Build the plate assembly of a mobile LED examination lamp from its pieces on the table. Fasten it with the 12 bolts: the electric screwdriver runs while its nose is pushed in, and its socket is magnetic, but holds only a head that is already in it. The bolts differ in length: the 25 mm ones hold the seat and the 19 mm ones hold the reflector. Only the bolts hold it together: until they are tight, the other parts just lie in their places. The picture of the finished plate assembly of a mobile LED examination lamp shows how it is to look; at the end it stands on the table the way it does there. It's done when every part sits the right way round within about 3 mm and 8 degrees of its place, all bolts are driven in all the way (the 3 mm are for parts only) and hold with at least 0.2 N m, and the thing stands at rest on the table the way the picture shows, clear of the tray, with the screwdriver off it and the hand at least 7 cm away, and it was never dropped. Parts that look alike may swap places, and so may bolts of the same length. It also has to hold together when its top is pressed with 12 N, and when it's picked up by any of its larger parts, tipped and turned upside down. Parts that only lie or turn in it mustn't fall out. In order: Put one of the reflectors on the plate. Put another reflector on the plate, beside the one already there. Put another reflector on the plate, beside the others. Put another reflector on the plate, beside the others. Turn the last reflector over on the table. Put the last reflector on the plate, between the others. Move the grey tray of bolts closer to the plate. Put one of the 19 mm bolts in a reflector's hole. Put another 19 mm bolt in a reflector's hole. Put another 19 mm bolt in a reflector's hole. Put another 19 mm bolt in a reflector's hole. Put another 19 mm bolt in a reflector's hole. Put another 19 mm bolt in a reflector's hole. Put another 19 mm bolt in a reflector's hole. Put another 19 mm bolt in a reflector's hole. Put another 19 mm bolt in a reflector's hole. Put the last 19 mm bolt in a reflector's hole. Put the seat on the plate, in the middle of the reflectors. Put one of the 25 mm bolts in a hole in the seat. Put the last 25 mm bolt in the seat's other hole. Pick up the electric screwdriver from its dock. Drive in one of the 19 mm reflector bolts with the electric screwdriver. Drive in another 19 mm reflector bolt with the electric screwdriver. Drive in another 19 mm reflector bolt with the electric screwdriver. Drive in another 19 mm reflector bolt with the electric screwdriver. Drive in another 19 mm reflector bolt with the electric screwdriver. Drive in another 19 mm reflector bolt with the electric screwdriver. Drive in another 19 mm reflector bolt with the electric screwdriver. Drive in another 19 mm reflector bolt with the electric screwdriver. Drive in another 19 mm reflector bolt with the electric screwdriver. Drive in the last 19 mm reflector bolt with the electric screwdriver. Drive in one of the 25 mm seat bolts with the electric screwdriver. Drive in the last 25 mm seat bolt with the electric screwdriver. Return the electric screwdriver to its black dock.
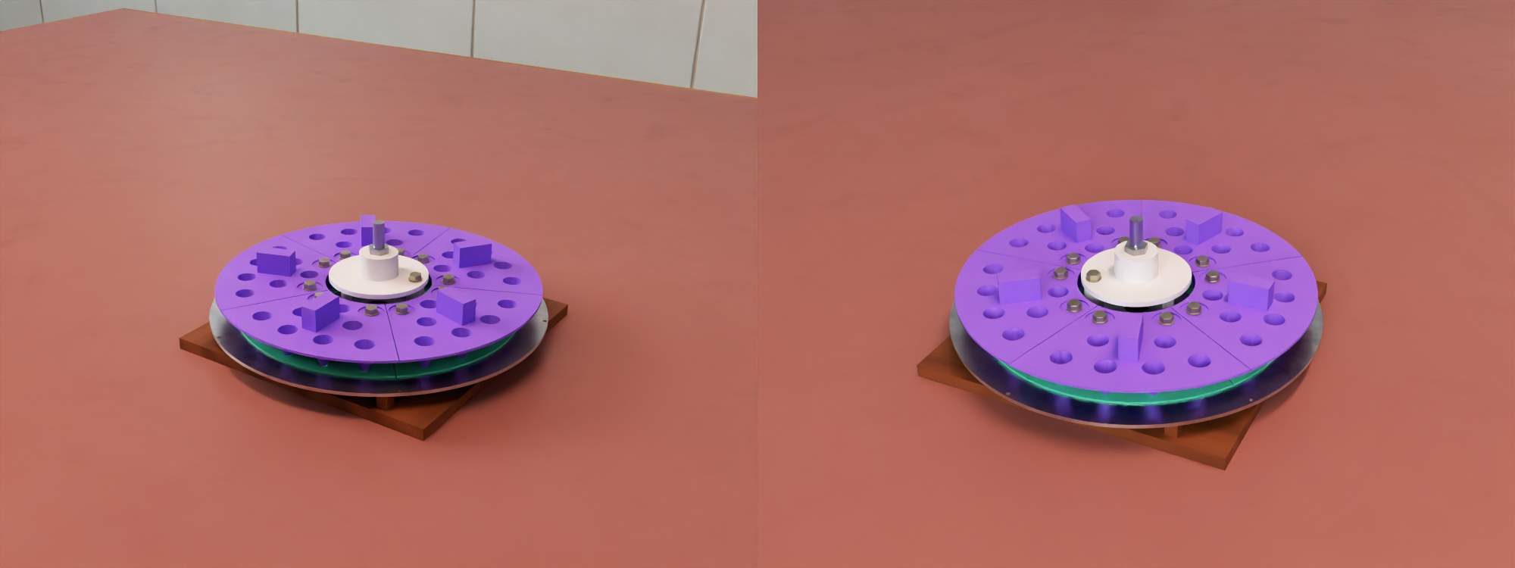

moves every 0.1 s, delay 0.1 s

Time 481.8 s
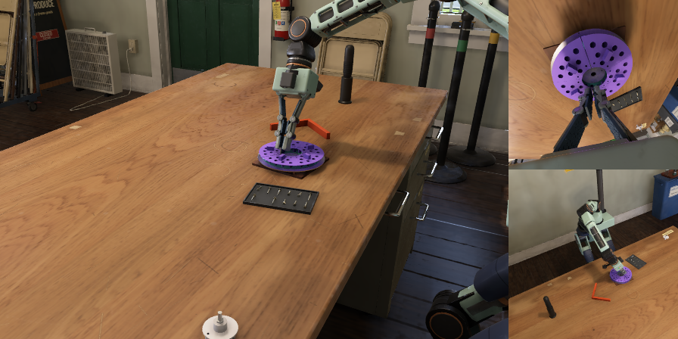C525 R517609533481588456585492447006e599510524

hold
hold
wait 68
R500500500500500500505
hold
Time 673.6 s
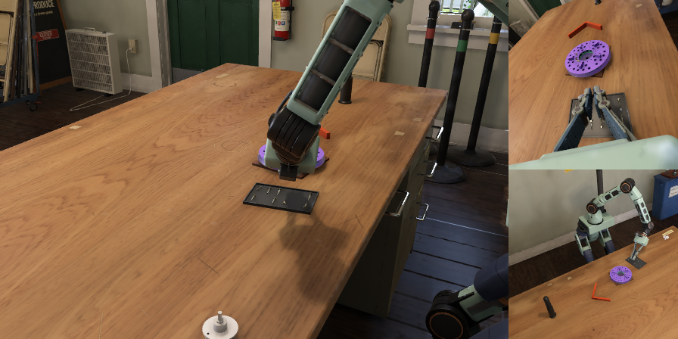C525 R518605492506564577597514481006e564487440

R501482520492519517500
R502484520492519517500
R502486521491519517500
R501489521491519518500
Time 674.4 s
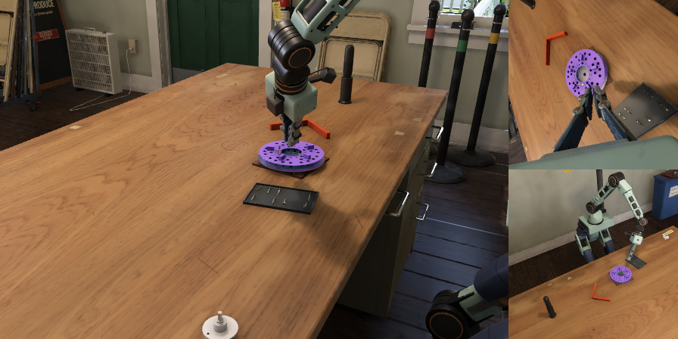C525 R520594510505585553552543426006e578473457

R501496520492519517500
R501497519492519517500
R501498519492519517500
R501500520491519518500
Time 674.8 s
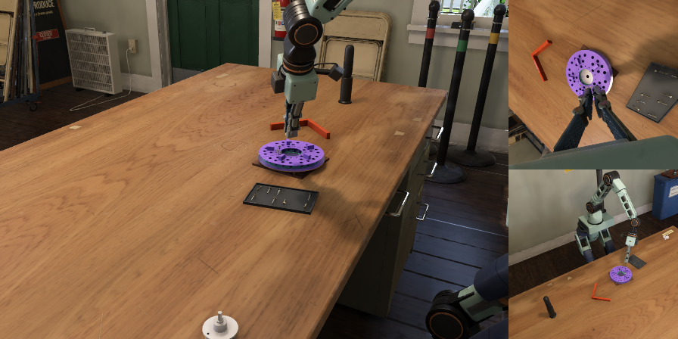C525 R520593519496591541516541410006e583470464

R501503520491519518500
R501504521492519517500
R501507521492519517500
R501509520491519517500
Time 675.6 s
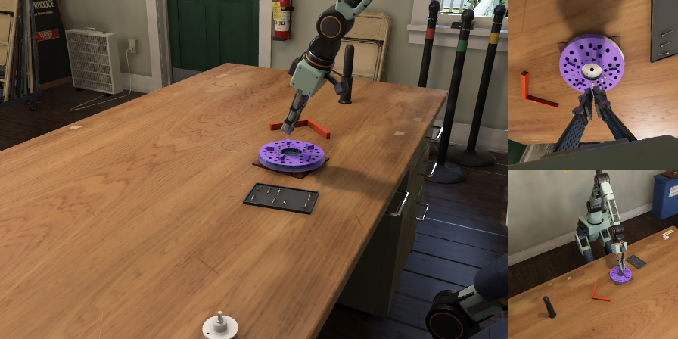C525 R521599536468590528449508414006e592471482

R501515509496509508500
R501513505498505505500
R500510502
R501506501
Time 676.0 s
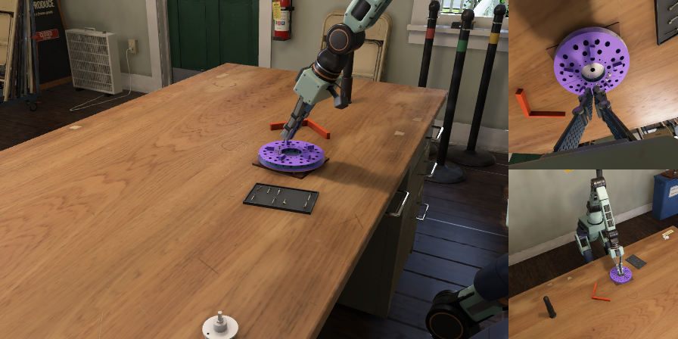C525 R521605539461588528439498421006e592474489

R500503500
hold
hold
hold
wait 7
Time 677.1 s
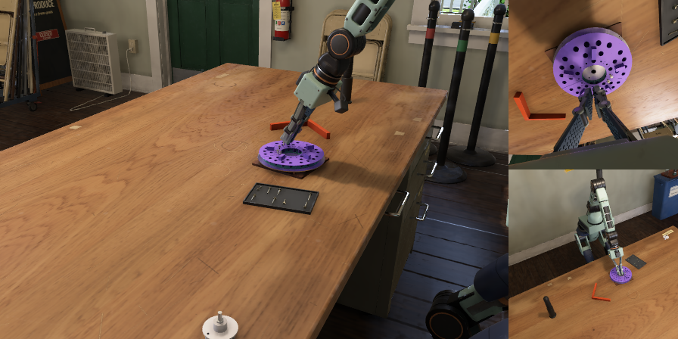C525 R521606539461588528439498421006e592475489

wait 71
R500502500
R500503501
R500504501
R500503500
R500502500
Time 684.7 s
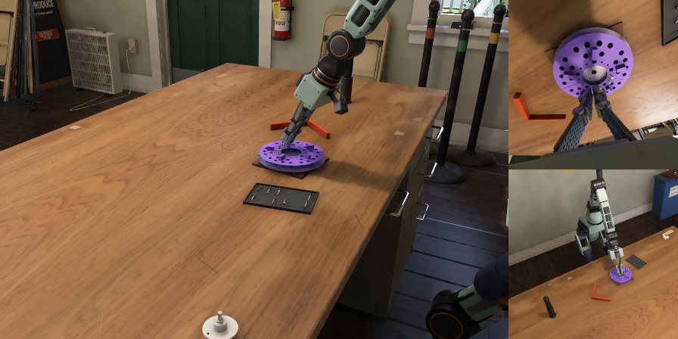C525 R521607540461588528439498421006e591476490

R500502500
hold
R500501500
hold
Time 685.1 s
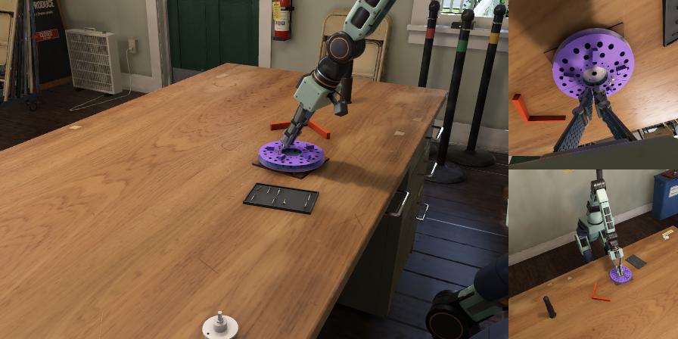C525 R521608540461588528439498421006e591476490

hold
R500501500
hold
R500501500
R500501500
R500502500
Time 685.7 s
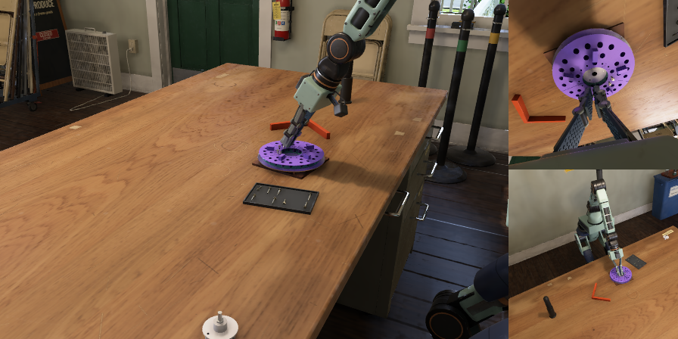C525 R521609540461588528439498421006e591476490

R500502500
hold
hold
hold
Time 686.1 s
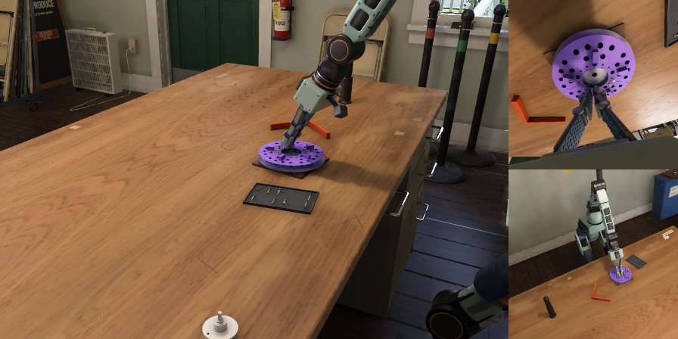C525 R521609540461588528439498421006e590476490

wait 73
R500500500500500500505
hold
hold
hold
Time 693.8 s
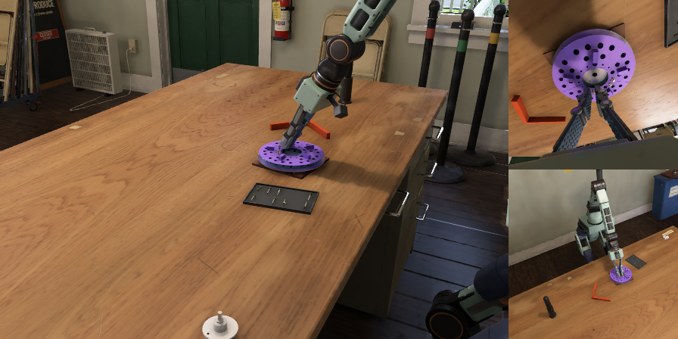C525 R521609540461588528439498421011e590476490

hold
hold
hold
hold
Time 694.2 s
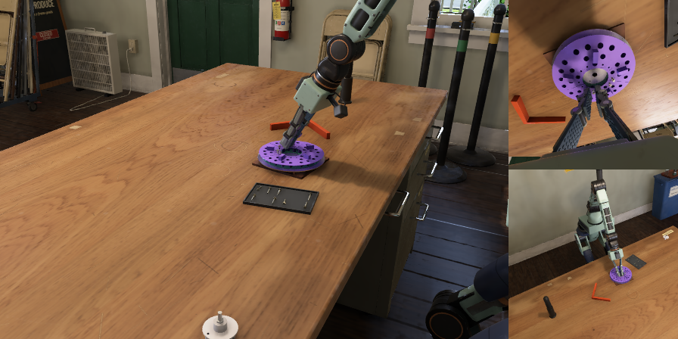C525 R521609540461588528439498421011e590476490

hold
hold
hold
hold
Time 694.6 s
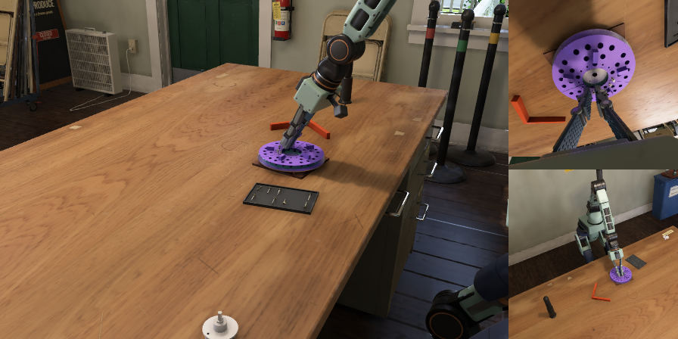C525 R521609540461588528439498421011e590476490

hold
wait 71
R500498501
R499495501
R499491500
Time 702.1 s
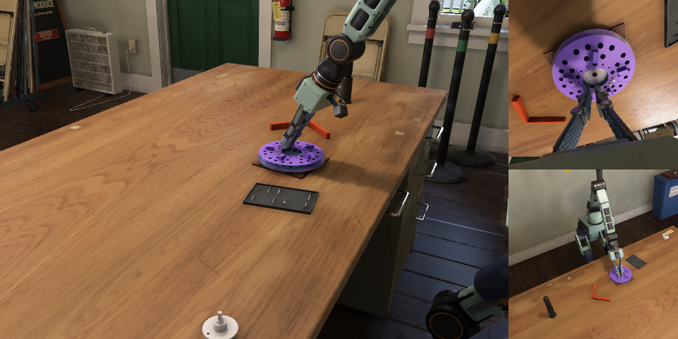C525 R521609540461588528439498421011e591476490

R499487498498501500500
R499482495496503499500
R498479492493505498500
R497480486488508496500
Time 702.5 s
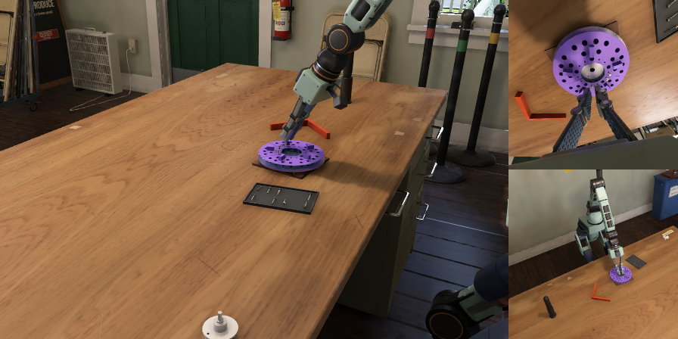C525 R521602538463589525437495423011e594472487

R496480483483511495500
R495483480479513494500
R495486479478515493500
R494492477477515493500
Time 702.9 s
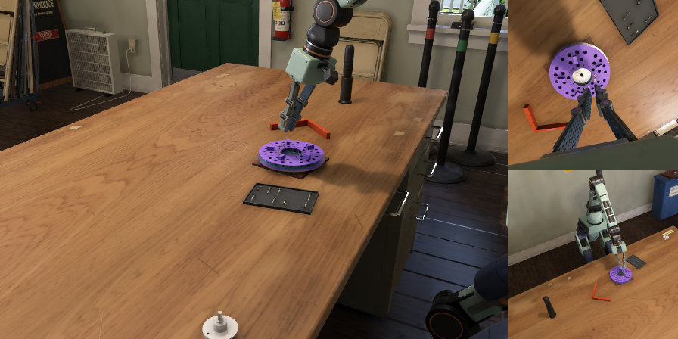C525 R519594531473596506423483438011e595472488

R493497476477515493511
R493501478477515493500
R493503477477515493500
R494505478477515493500
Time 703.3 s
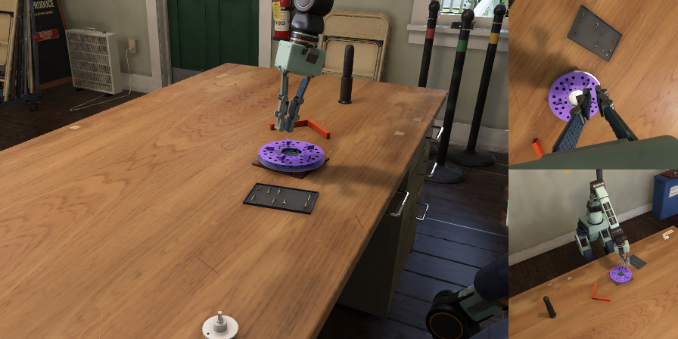C525 R516592521482596478409475466022e589480494

R494506478477515493500
R494509478477515494500
R494512478478515494500
R493516477477515493500
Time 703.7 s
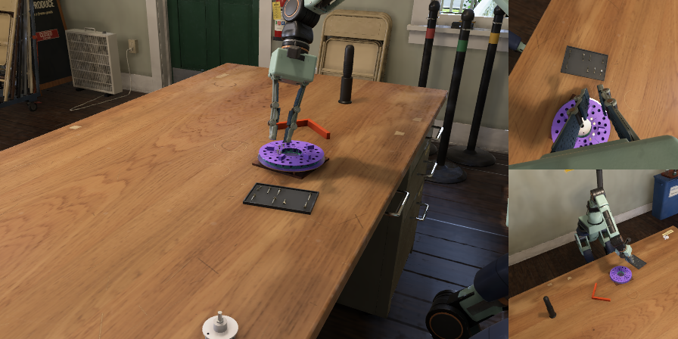C525 R514596511483585451402479496022e585491502

R492519477477515494500
R493523479479514494500
R495524481481513494500
R496523484484511496500
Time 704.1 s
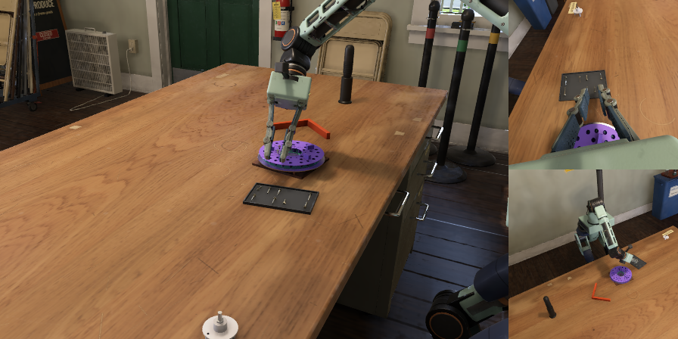C525 R511604501478568430403492522022e582505511

R497520489489508497500
R498513494494504498500
R499507497497502500500
R500503500
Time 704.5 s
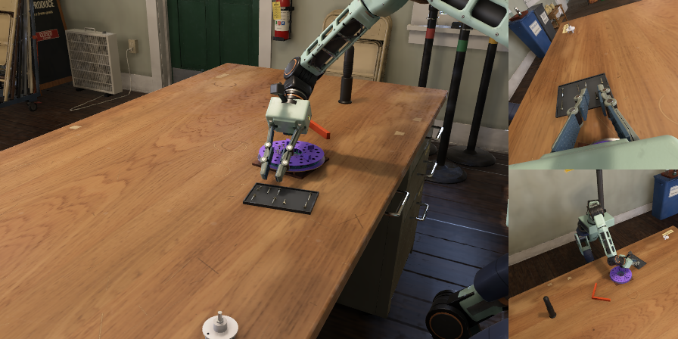C525 R509612497474557422405500532022e582513514

hold
hold
hold
hold
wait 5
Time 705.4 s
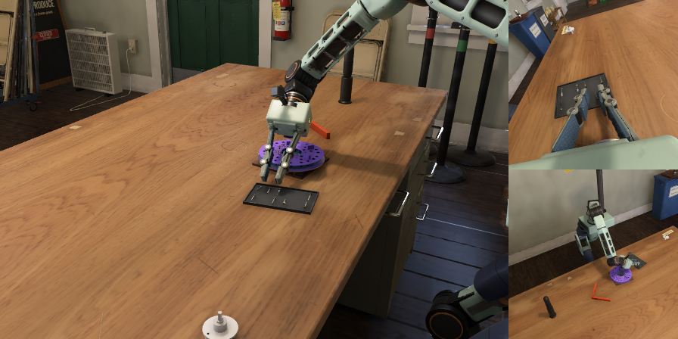C525 R509612497473557422406500533022e582513515

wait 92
R500501500500500500495
R499503500500501500500
R499505499501502500493
R499507499
R498508499500502500500
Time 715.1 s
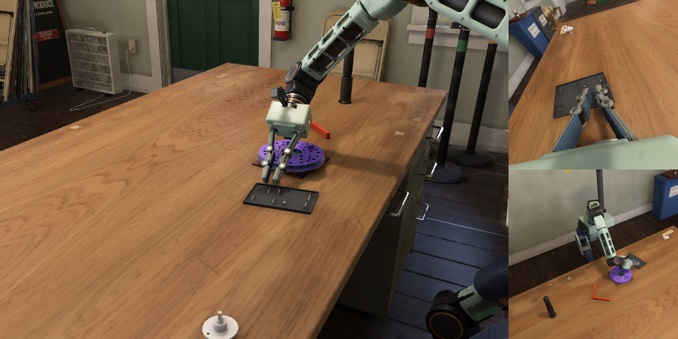C525 R509614497472558423406499534011e582513515

R498509499
R499507499
R500504500
R500503500
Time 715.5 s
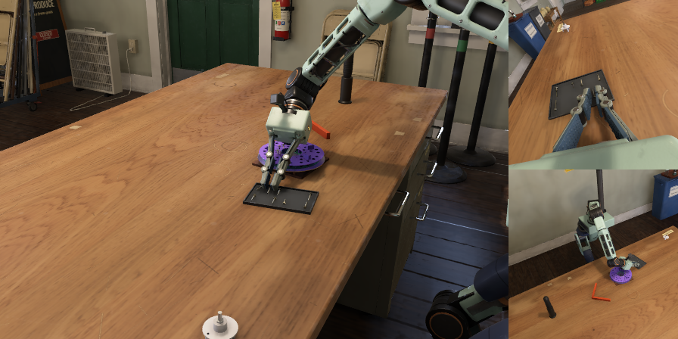C525 R508617496471557423407500536011e581515515

hold
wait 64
R500502500
R500500501
R500499501
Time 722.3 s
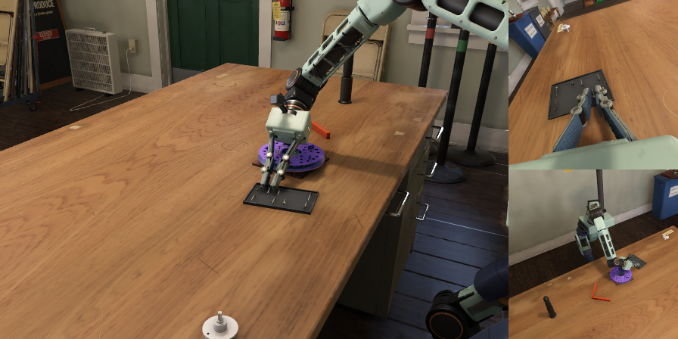C525 R508617496471557423407500536011e581515515

R501499501
R501500500
R501501500
hold
R500501500
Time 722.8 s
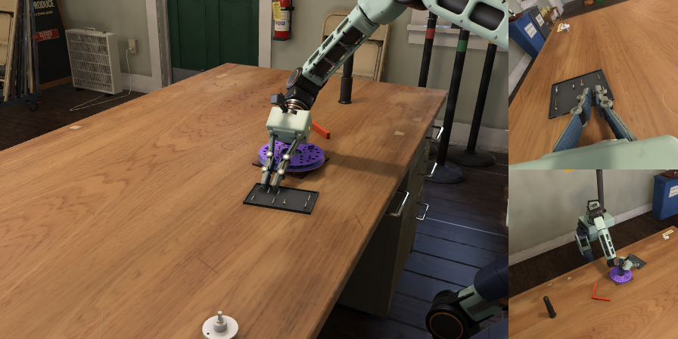C525 R509617497471557424407500536011e582515515

hold
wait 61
R500501500500500499494
R500501500500500499494
hold
